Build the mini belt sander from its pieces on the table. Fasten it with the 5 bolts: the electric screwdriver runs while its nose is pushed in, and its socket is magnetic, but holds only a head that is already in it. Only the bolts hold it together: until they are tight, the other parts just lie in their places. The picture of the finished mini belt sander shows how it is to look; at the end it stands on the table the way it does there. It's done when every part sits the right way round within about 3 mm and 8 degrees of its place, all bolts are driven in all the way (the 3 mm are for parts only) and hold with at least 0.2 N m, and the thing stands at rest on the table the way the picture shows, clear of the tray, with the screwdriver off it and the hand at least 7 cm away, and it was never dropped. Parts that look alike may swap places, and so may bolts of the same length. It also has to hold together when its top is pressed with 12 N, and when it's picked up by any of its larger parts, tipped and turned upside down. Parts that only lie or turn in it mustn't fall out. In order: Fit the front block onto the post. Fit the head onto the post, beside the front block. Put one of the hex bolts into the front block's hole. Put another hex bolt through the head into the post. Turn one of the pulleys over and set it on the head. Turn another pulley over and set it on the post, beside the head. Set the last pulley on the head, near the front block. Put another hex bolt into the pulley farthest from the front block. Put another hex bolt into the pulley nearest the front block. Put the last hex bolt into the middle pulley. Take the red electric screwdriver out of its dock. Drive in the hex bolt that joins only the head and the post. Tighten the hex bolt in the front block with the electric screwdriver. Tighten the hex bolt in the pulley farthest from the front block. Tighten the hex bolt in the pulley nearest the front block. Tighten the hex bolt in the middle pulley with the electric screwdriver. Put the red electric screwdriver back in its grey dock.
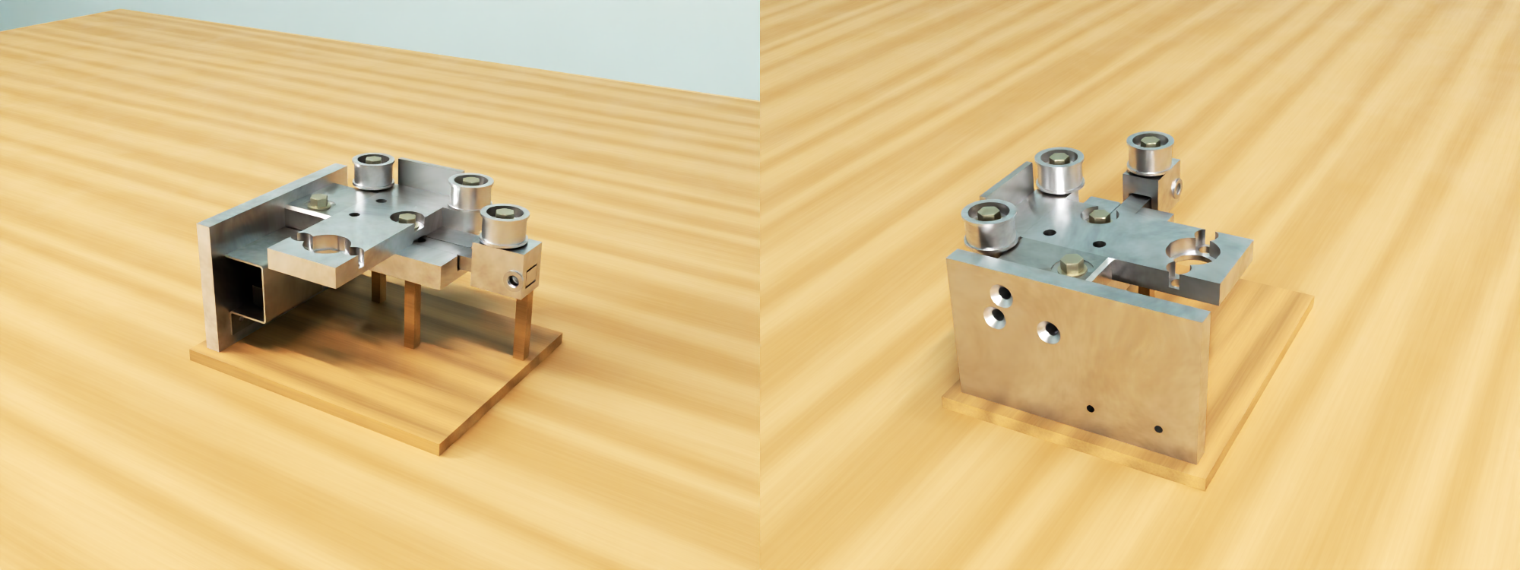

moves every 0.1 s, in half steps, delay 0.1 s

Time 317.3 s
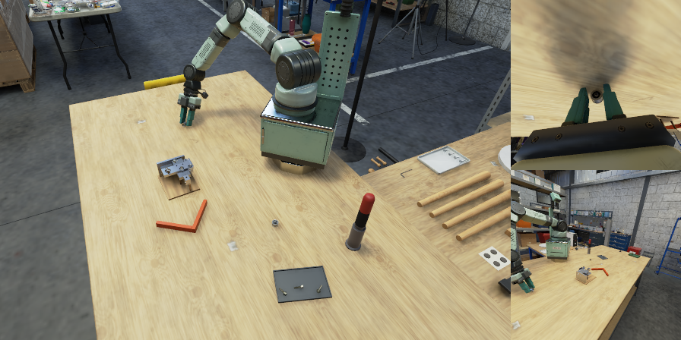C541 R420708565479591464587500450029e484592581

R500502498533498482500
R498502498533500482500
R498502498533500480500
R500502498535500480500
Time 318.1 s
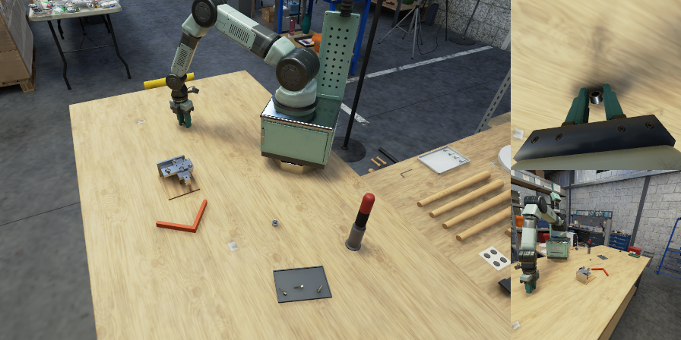C541 R420708564505599510587500450029e457581542

R500496498537500479500
R500496498537500479500
R500496498535500480500
R500496498535500480500
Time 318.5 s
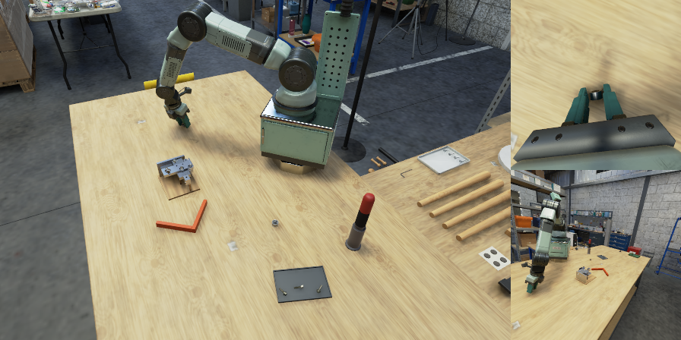C541 R420707564520592534586500450029e449587522

R500498498535500480500
R500498498535498480500
R500498500535500482500
R500498498535500482500
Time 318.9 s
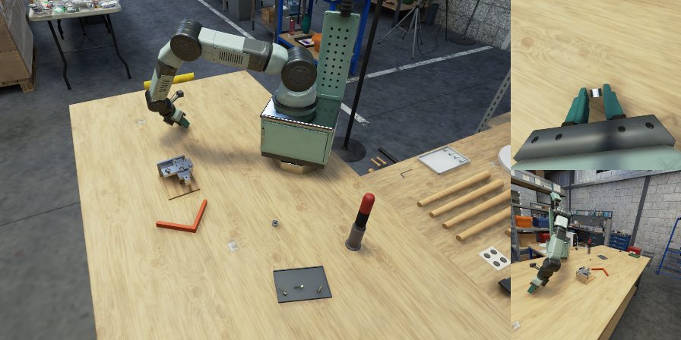C541 R420707564532577555587500450029e445598508

R500498498533500482500
R500498498533500480500
R500500500528500485500
R500500500522500488500
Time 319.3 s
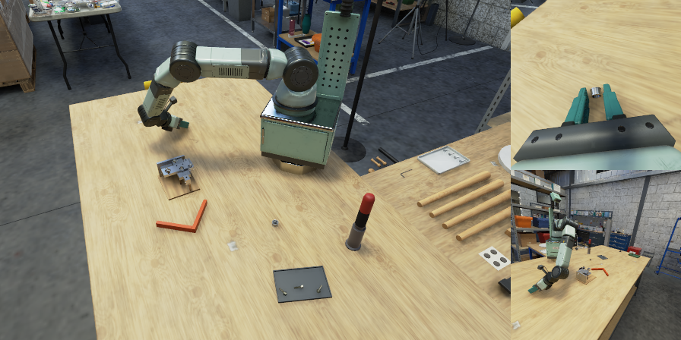C541 R419706563541557571586500450029e444612500

R500500500515500491500
R500500500509500494500
R500500500506498497500
hold
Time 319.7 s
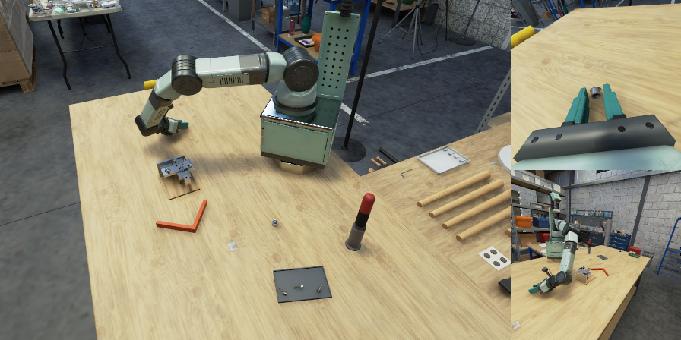C541 R419706563544548576586500450029e444618499

hold
hold
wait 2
Re501508494
hold
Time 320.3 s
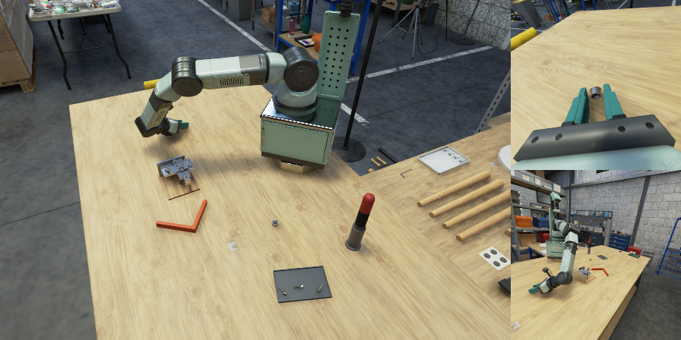C541 R419706563544547577587500450029e444618498

hold
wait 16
R500500500500500500471
hold
hold
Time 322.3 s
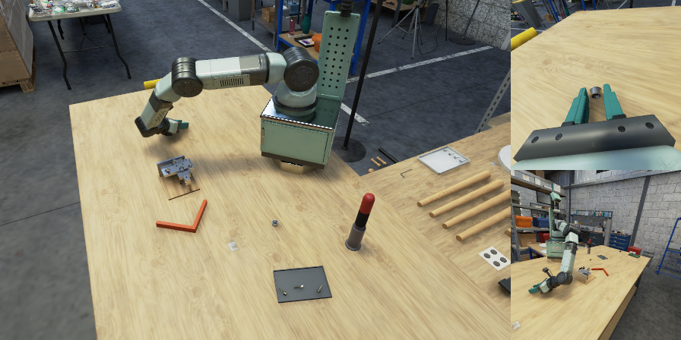C541 R419706563544547577587500450027e444618498

hold
hold
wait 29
R498492500
R498478500
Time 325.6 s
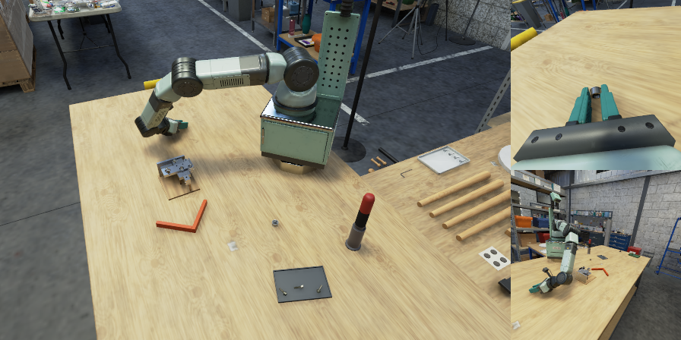C541 R419706563544547577587500450021e444618498

R497460494
R497444484
R493436463497502505500
R491436435495502507500
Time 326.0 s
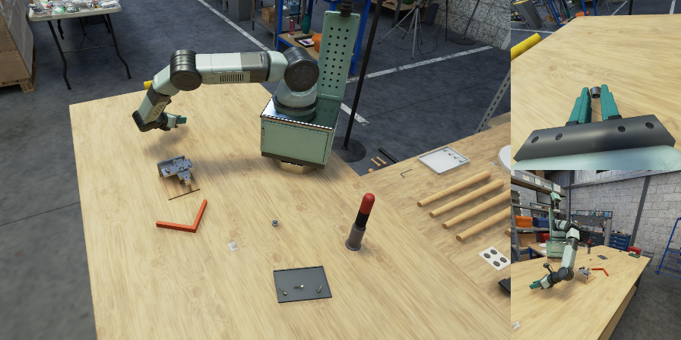C541 R418695560543548576587501450021e445608495

R487442413492502512500
R487456403490502514500
R490464396489502518500
R495470391487500521500
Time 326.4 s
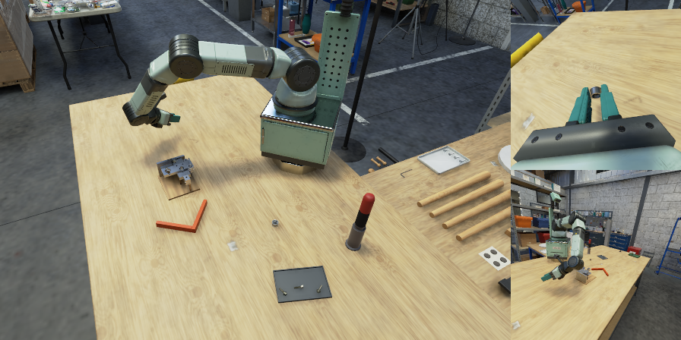C541 R416685540538557572586507449021e449594485

R501474390484500525500
R509480391478500526500
R514486394474498527500
R514492404474496527500
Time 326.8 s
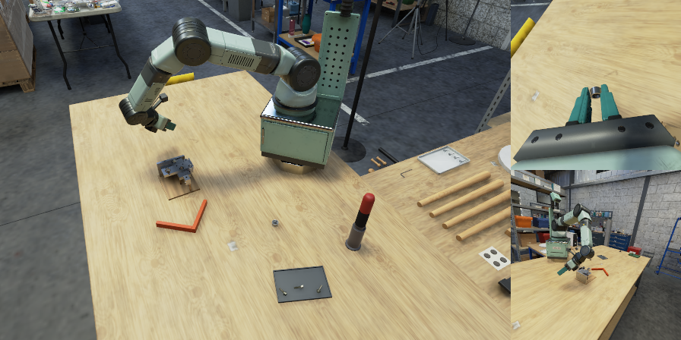C541 R417681517525573563584516448021e457578477

R515496412472496525500
R516498416470494526500
R519500422470494524500
R520502427467494520500
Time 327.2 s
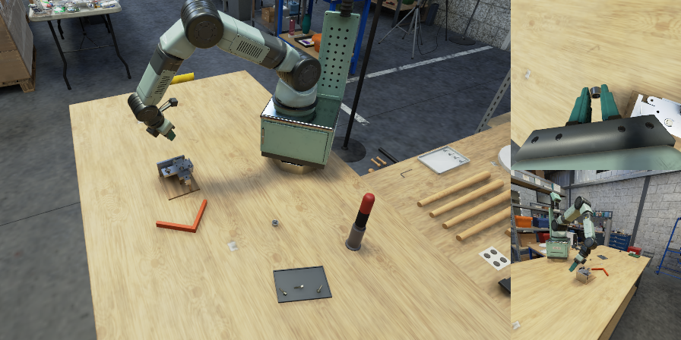C541 R420680499508588548583521448021e466565474

R522504431465494518500
R523506437467494518500
R524508439467494518500
R526508441464494516500
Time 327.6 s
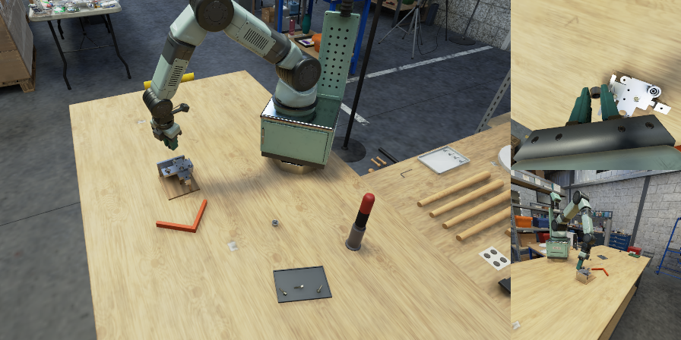C541 R425682485493597525582520447021e472556477

R527508445464494514500
R529508446464494513500
R531506448461496511500
R532504450461496511500
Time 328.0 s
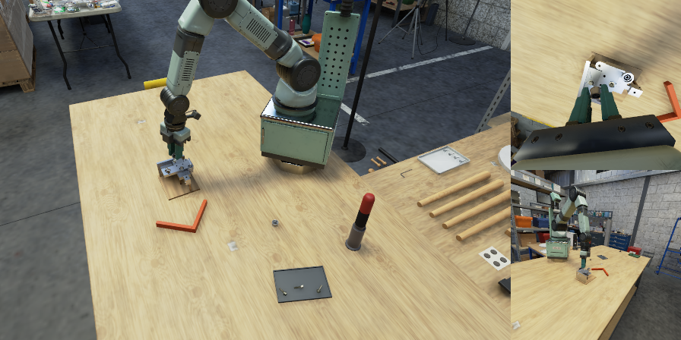C541 R431683474483599499583514446021e473551485

R530506452461496511500
R532508454463498509500
R531508458465498506500
R526508465470498505500
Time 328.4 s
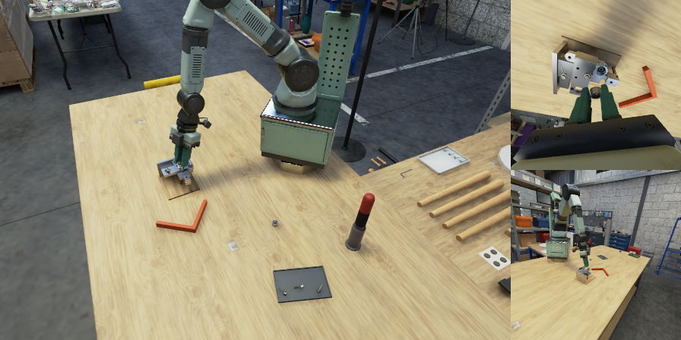C541 R437685464476593473583505445021e469552499

R520510474476500504500
R515514481482500503500
R510512488
R503506495496500501500
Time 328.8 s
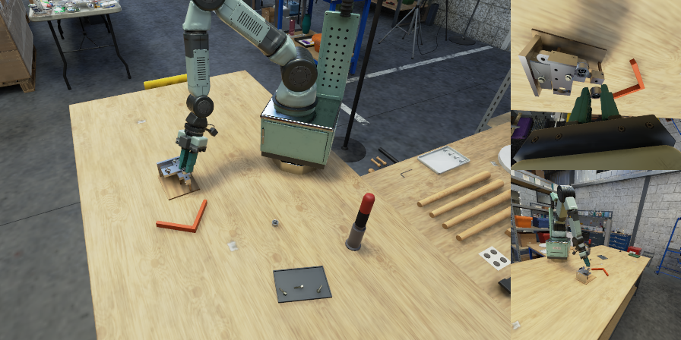C541 R440687460474589462583500444021e464557505

hold
hold
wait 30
R500502502
R502506502
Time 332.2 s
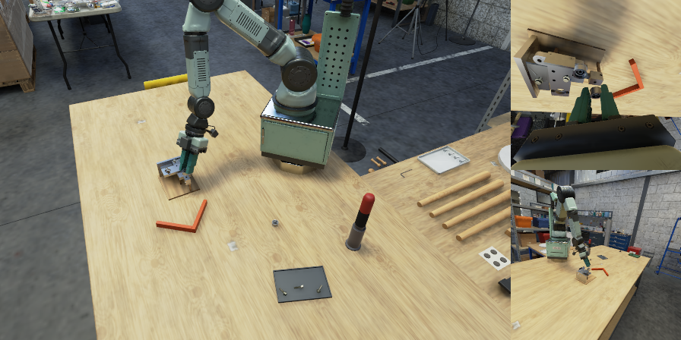C541 R440687460474588461583500444021e464557505

R502510502
R500512500
R498512500
R500512500
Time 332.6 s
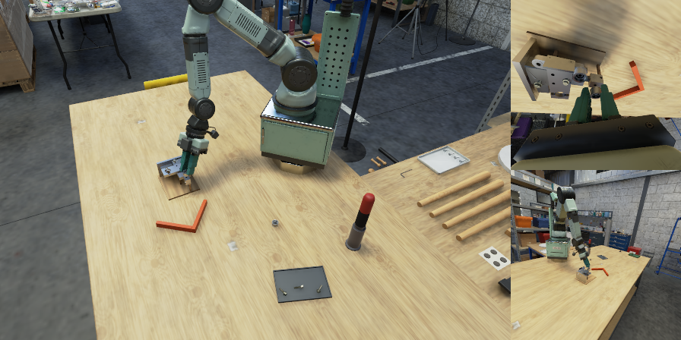C541 R441689460474588461583500444021e462559505

R500510500
R500508500
R500506500
hold
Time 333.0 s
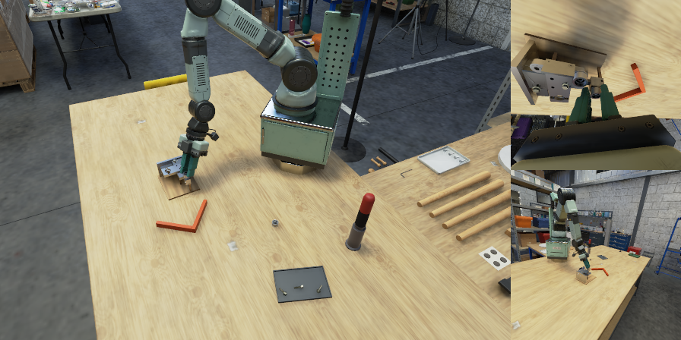C541 R441691460474588461583500444021e461561504

R500502500500500500514
R500500500500500500507
hold
hold
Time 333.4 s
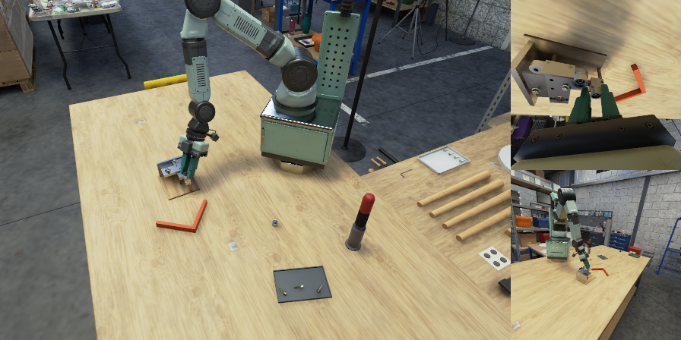C541 R441691460474588461583500444034e461561504

hold
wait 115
R500496500
R500480500
R504464497
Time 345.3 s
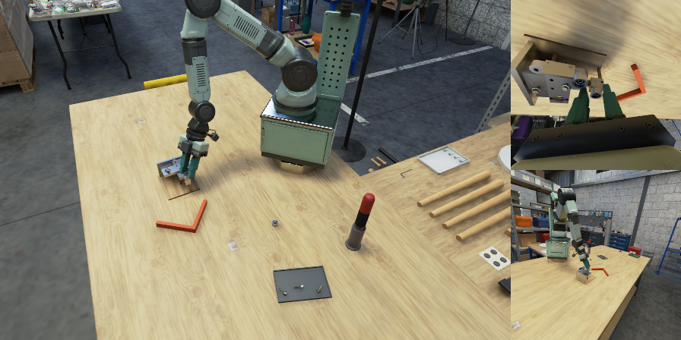C541 R441691460474588461583500444028e462559505

R519460482504496497500
R541468466507490495500
R564480450511486494500
R579488443513484494500
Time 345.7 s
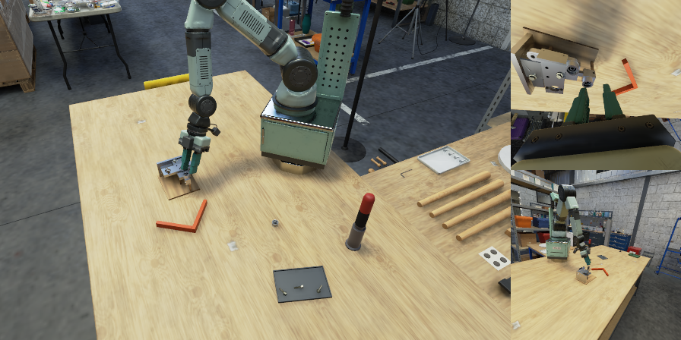C541 R446683455477590463585500448028e469552497

R591496439515482491500
R593500439517480491500
R593504439517480493500
R593506441517482493500
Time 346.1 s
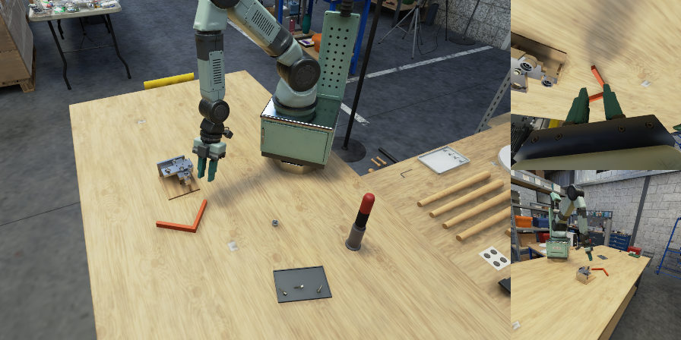C541 R465683443487595471592500460028e480548477

R598510444515482493500
R598514448515482495500
R600520454517482495500
R600522456517480495500
